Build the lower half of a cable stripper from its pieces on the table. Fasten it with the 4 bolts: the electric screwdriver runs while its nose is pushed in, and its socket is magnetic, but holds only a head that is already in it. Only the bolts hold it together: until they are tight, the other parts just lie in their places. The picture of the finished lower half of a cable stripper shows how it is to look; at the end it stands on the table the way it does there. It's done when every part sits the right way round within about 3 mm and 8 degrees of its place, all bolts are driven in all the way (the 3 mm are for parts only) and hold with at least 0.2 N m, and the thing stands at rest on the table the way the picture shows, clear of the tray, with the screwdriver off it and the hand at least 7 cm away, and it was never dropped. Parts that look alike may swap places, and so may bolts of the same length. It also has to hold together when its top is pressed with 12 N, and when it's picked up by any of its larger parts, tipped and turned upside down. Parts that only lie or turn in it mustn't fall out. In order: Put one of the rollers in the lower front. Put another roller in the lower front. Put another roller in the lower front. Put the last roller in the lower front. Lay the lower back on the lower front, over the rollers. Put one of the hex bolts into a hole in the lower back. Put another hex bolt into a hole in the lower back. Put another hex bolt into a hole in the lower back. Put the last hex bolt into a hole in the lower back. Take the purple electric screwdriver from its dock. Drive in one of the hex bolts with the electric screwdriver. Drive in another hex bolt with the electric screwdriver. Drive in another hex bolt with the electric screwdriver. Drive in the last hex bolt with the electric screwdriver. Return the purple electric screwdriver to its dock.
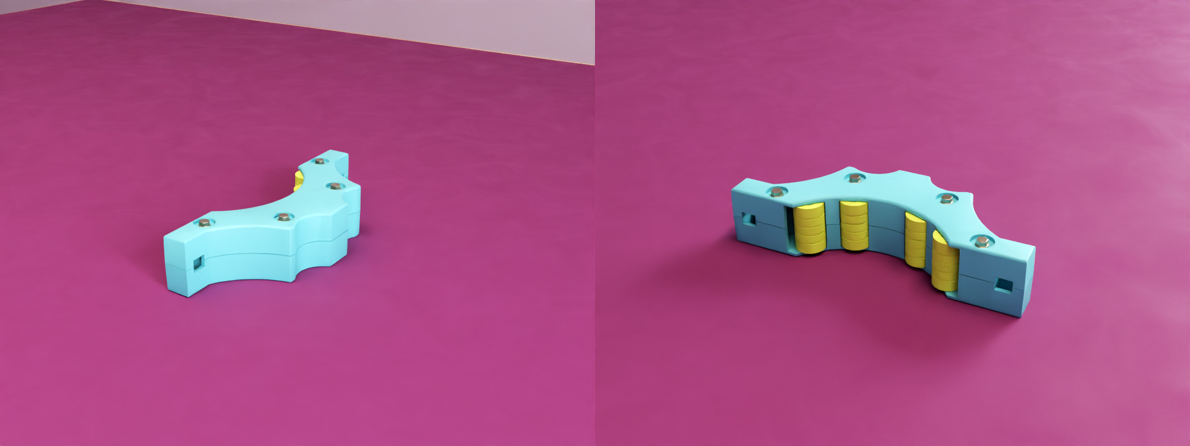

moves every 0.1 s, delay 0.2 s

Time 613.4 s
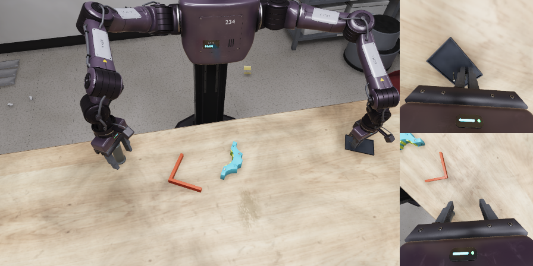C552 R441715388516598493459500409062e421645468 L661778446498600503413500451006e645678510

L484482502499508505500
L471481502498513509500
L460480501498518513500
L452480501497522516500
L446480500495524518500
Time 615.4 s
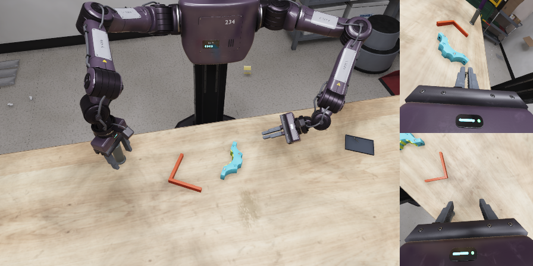C552 R441715388516598493459500409062e421645468 L559755441410543501483462591006e645684509

L457508501478505516500
L466510501483503512500
L476511501488501509500
L486511501494500505500
L495509501498500502500
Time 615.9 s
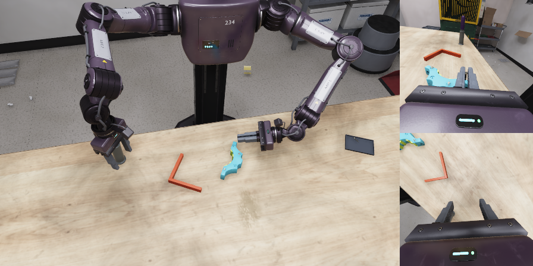C552 R441716388516598493459500409062e421645468 L536759441401517501500498600006e639696498

L499505500499500500500
L500502501
hold
hold
hold
hold
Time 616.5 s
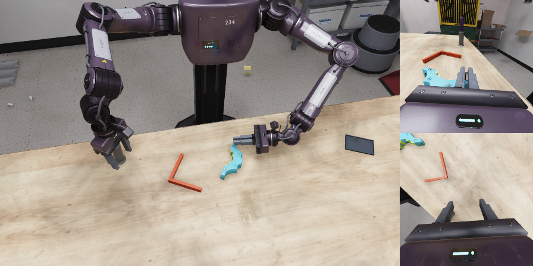C552 R441716388516598493459500409062e421645468 L534762441401514500500501600006e636700496

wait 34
L500500501
L499501501
L499502500
L500502500
L500502500501500500500
L500502501
L501502501
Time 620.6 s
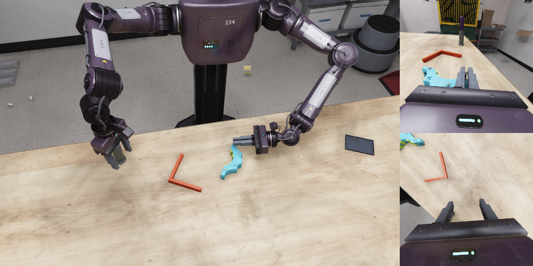C552 R441716388516598493459500409062e421645468 L534763440401514500501501600006e636701495

L501502501
L500501501
L499500501
L499500500
L501500500
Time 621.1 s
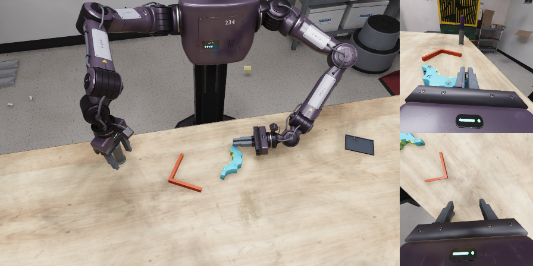C552 R441716388516598493459500409062e421645468 L534764440401514500501501600006e635701495

hold
L502499502
hold
L500500502
L499500502
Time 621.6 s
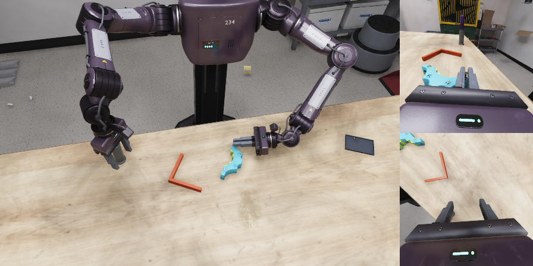C552 R441716388516598493459500409062e421645468 L534764440401514500500501600006e635701495

L498500502
L499500501
L500500501
L500501501
L500503501
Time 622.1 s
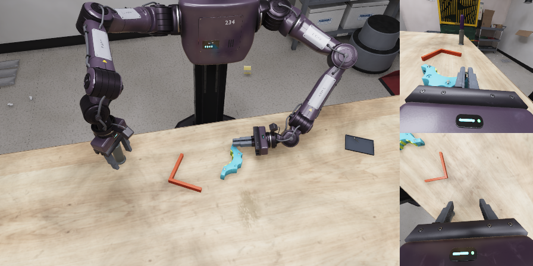C552 R441716388516598493459500409062e421645468 L534765440401514500501501600006e635701495

L500504501
L500503501
L500503501
L500504501
hold
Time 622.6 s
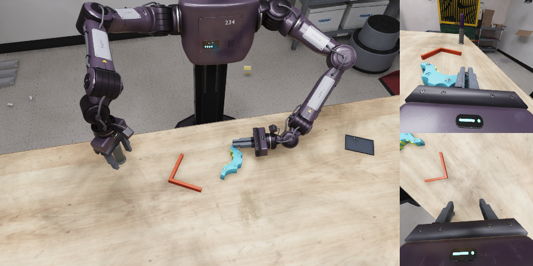C552 R441716388516598493459500409062e421645468 L534767440401514500501501600006e634702495

hold
hold
hold
hold
hold
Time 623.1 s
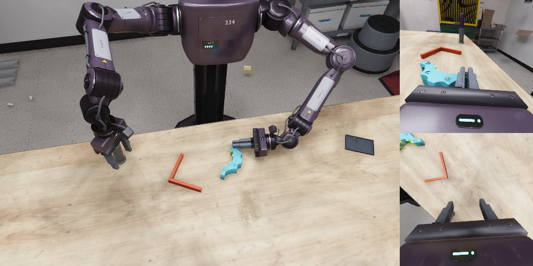C552 R441716388516598493459500409062e421645468 L534768441401514501501501600006e634703494

hold
hold
hold
hold
hold
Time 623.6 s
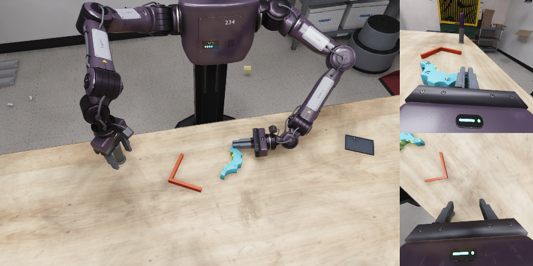C552 R441716388516598493459500409062e421645468 L534768440401514500501500600006e634703494

hold
hold
hold
hold
hold
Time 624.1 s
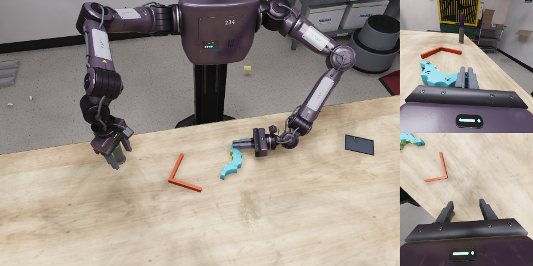C552 R441716388516598493459500409062e421645468 L534768440401514500501500600006e634703494

hold
hold
hold
hold
L500500501499500500514
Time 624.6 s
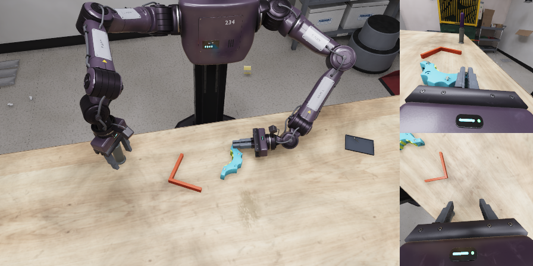C552 R441716388516598493459500409062e421645468 L534768440401514500501501600006e634703494

L500500501499500500510
L500499501500500500500
hold
L500499501
hold
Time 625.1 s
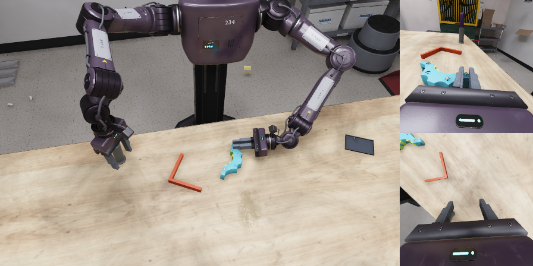C552 R441715388516598493459500409062e421645468 L534768441401514500501501600018e634703494

hold
hold
hold
hold
hold
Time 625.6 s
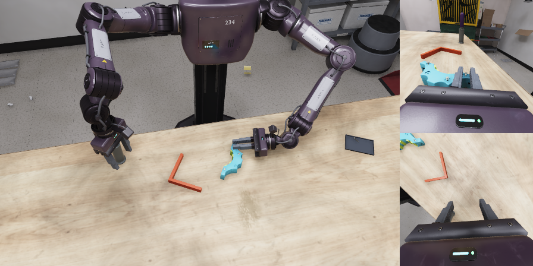C552 R441716388516598493459500409062e421645468 L534768441401514500501501600016e634703494

hold
hold
hold
hold
hold
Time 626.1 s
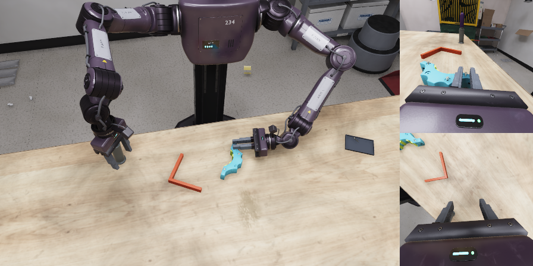C552 R441716388516598493459500409062e421645468 L534768441401514500501501600016e634703494

hold
hold
hold
hold
hold
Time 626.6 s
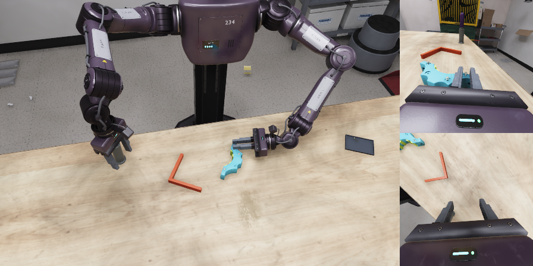C552 R441716388516598493459500409062e421645468 L534768441401514500501501600016e634703494

hold
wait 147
L501497501
L501494500501500500500
L504490500505499499500
L509487501510498497514
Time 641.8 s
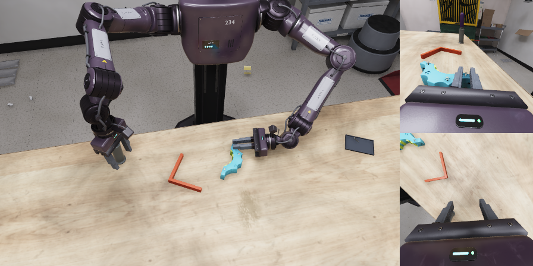C552 R441716388516598493459500409062e421645468 L534767441401514500501501600016e634703494

L516487502517497495500
L521488504524496493500
L525491504529494491500
L528494504532492490500
L529495504533490490500
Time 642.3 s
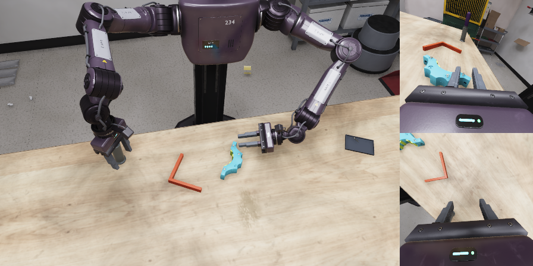C552 R441716388516598493459500409062e421645468 L540761441402521500495475597030e639697499

L528495503533489490500
L529496502533488490500
L530496502533487490500
L531495502532485490500
L532494502531484490500
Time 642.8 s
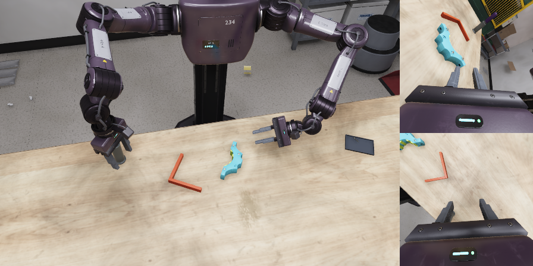C552 R441715388516598493459500409062e421645468 L556759443408538500470427561030e644689508

L531496501531483490500
L531498501530482490500
L531500501529481490500
L531501502529480490500
L531501503528479490500e501493500
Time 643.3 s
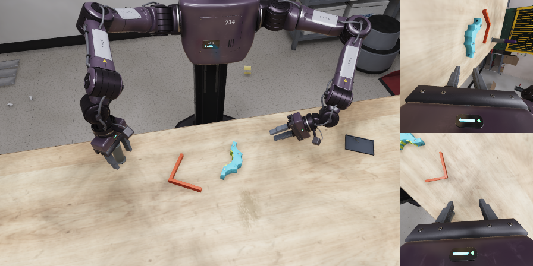C552 R441715388516598493459500409062e421645468 L573757443416554500446416497030e647685514

L532501503527478490500
L531501504526477490500
L530502505526476490500
L530501504525475490500
L530501504523474490500
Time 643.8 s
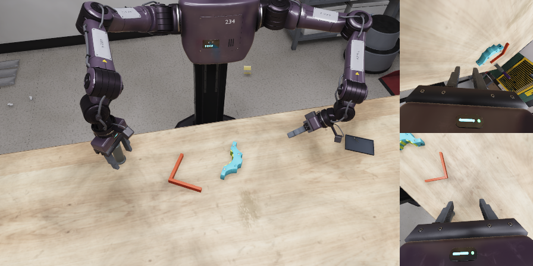C552 R441715388516598493459500409062e421645468 L591758445427569500448445435030e647682517

L529502504522473490500
L530502502522472490500
L531501502521471490500
L532501502519471490500
L532501503518470490500
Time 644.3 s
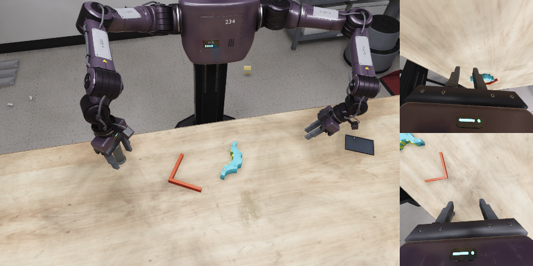C552 R441715388516598493459500409062e421645468 L608759446441581500486489402030e648681519

L532502505517469490500
L532504504516469490500
L531505503515468490500
L530505502514467490500
L530506503513467490500
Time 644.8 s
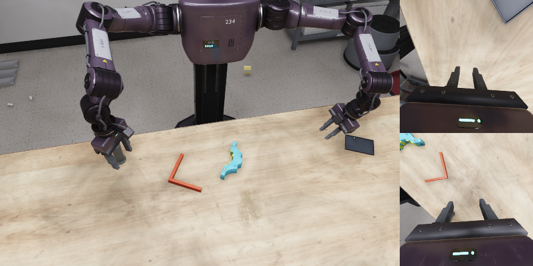C552 R441715388516598493459500409062e421645468 L626760448457590499543520412030e648681520

L529508503511467490500
L529509505510466490500
L531508505508465490500e500498499
Re505503497 L531506503507466490500
L531506502506465490500e499499496
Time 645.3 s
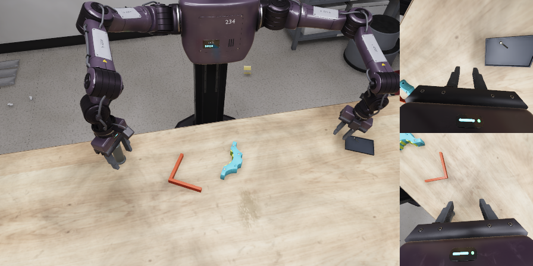C552 R441715388516598493459500409062e421645468 L643765449475597500590523462030e648681521

Re505504497 L531505502505465490500
L528504502503468491500e499498496
R499501502 L524506504502471492500
L518503502500478494500
L512503502500485496500
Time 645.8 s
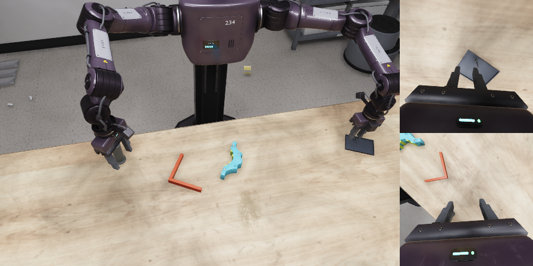C552 R441716388516598493459500409062e421645468 L660769451492600500596507527030e648682520

L507500501500492497500
hold
hold
L499499501500500500500
hold
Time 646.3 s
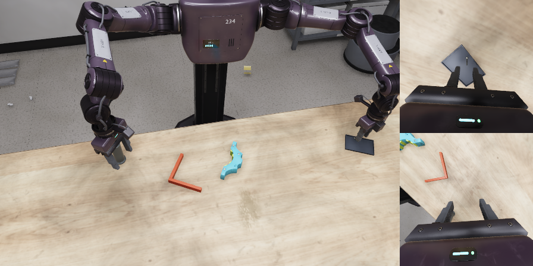C552 R441716388516598493459500409062e421645468 L666770451500600499587500550030e648681520

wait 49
L499500501500499500479
L500502500
L500505500500498500500
L500509501500497500500
L500511501500496499500
L499511502500496499500
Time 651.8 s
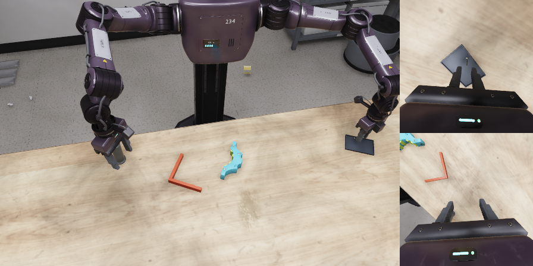C552 R441716388516598493459500409062e421645468 L667771451500600500585501552016e648682520

L499510502
L499507501500499500500
L499504501
hold
L499500501
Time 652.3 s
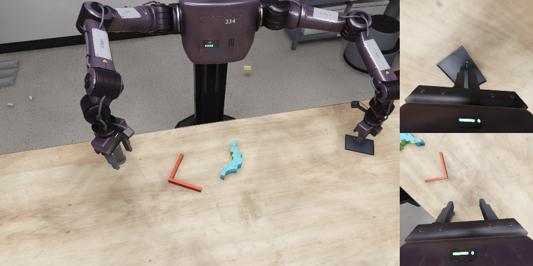C552 R441715388516598493459500409062e421645468 L667777451500600500583500556008e647683518

L500499501500500500492
hold
hold
hold
hold
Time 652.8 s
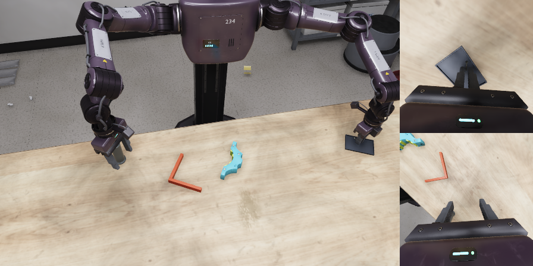C552 R441716388516598493459500409062e421645468 L667778452500600500583500556008e647683518

hold
hold
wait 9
L499499500
L499499498
L498499495
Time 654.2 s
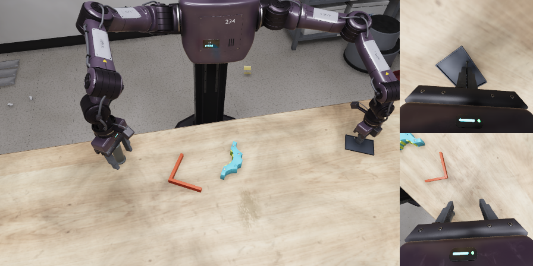C552 R441716388516598493459500409062e421645468 L667778451500600500583500556002e647683518

L497498493
L497498493
L498499494
L498499496
L498499498
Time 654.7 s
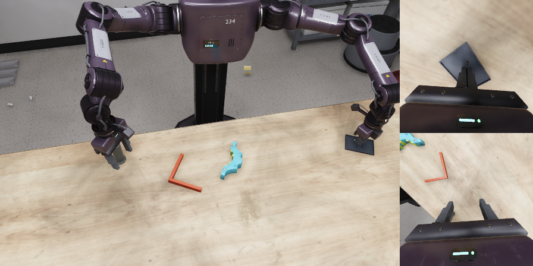C552 R441716388516598493459500409062e421645468 L666778448500600500583500556002e647684515

hold
L499499501500500500514
L500499501500500500508
hold
L499499501
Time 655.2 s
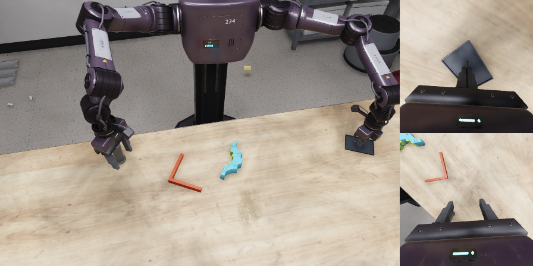C552 R441715388516598493459500409062e421645468 L666778447500600500583500556002e646684514

hold
hold
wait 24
L499498501
L498495501
L497490502
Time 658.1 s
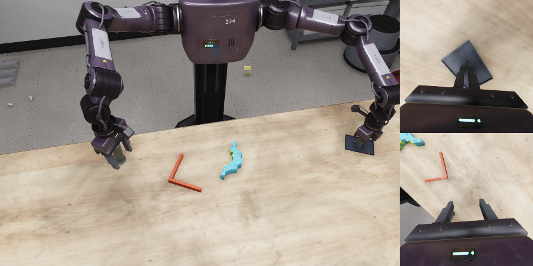C552 R441716388516598493459500409062e421645468 L666778447500600500583500556009e646684514

L496486505499500499500
L495484509498501499507
L493484512498501499500
L493487512
L493492511499501499500
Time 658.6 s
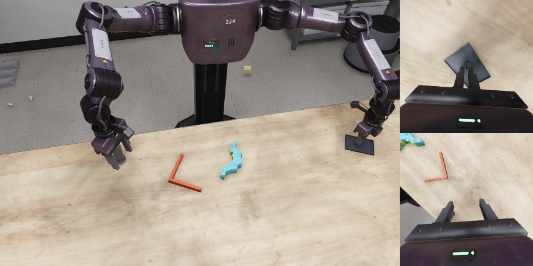C552 R441716388516598493459500409062e421645468 L664773449501600499583500556009e648682518

L494496507
hold
hold
L499499501
hold
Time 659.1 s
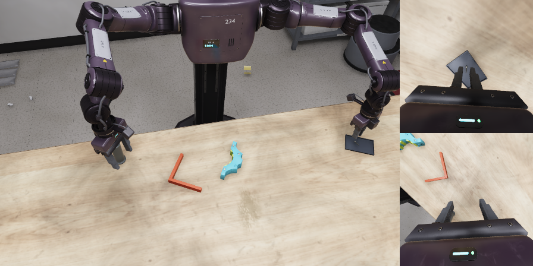C552 R441715388516598493459500409062e421645468 L662769453502600497584500555016e649681525

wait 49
L499499501500500500495
L499501501
L499504501
L500507500500500500505
L500509500
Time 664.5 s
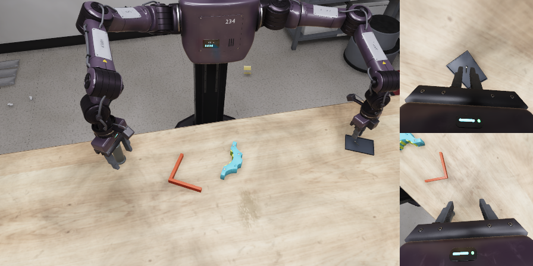C552 R441716388516598493459500409062e421645468 L662770453502600497584500555012e649681525

L500511500
L501511500
L501509501
L499507501
L499506501
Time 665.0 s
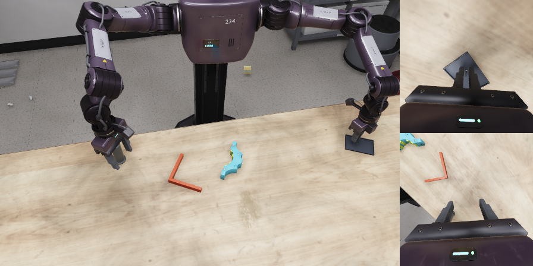C552 R441716388516598493459500409062e421645468 L662776452502600498584500555011e648682523

L499504501
L499502501
hold
L499500501500500500489
hold
hold
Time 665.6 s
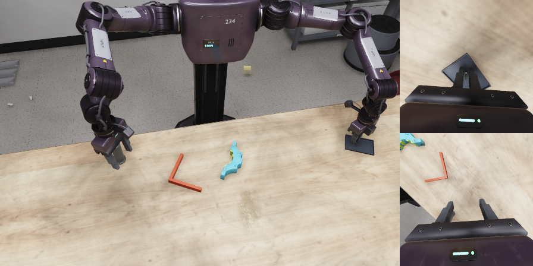C552 R441716388516598493459500409062e421645468 L662778452502600497584500555011e648683522

hold
hold
L500500501
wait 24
L500498501
L500495501
L497490500500502500500
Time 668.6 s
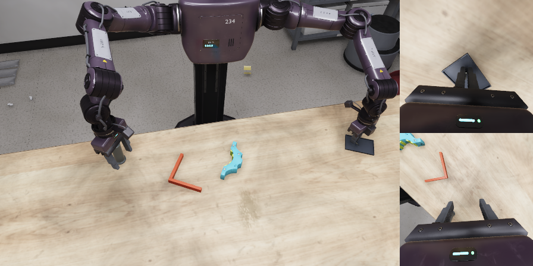C552 R441716388516598493459500409062e421645468 L662778452502600498584500555006e648683522

L492486499500507501500
L486485497500514503500
L480485496499521505500
L476486495499526507500
L473487495498531508500
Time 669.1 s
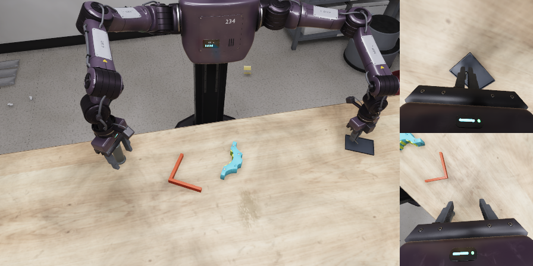C552 R441715388516598493459500409062e421645468 L658772451498600497591503541006e648682523

L471488494497534509500
L471489493496534509500e498496489
L471490493495533509500
L471489493493533509500
L470490493491533509500
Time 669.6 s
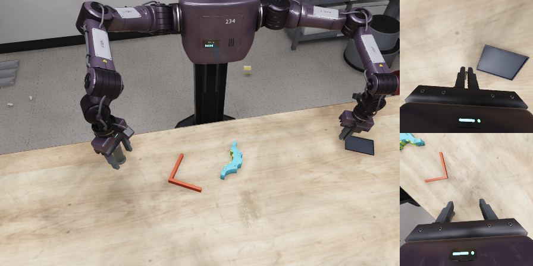C552 R441715388516598493459500409062e421645468 L643766447481598498597518482006e648681520

L471490493490533508500
L471490495490533508500
L470490495489532509500
L469491495487531509500
L470493495486531509500
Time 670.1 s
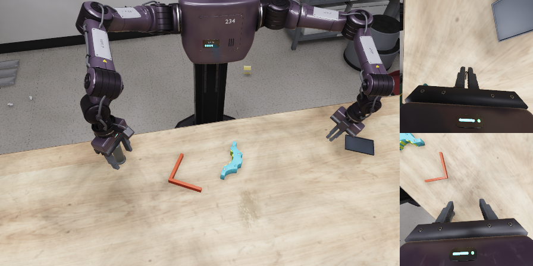C552 R441716388516598493459500409062e421645468 L627761443464593499563523425006e647681517

L472495494485531509500
L472496493484530510500
L471496493482529510500e497499490
Re504501497 L470497493481529509500
L470498493480528509500e497501489
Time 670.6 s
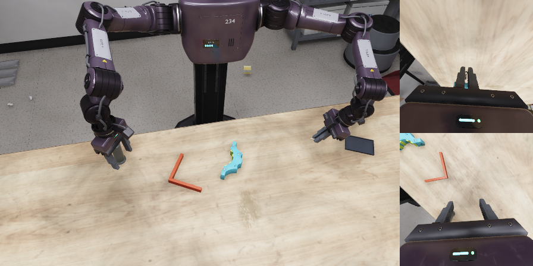C552 R441716388516598493459500409062e421645468 L612758439447585499507503400006e646682513

L470497493480527509500
L469495492478526509500
L469497495478526510500
L470496494477525510500
L471496493476524509500
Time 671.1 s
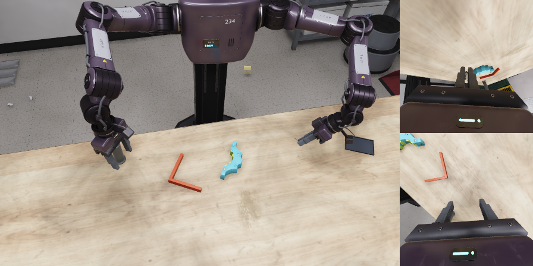C552 R441716388516598493459500409062e421645468 L595757434433575499459463417006e645682509

L471496493475523509500
L471495494474522510500
L472495494473521510500
L472496494473520510500
L472497493472519510500
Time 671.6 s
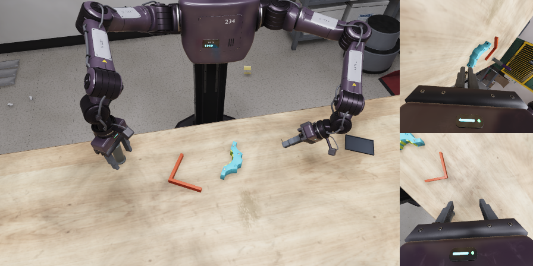C552 R441716388516598493459500409062e421645468 L579755430421561500442425468006e643684504

L472498493471518510500
L472499494471516510500
L471500494470515510500
L471501494469515510500
L472501494469514510500
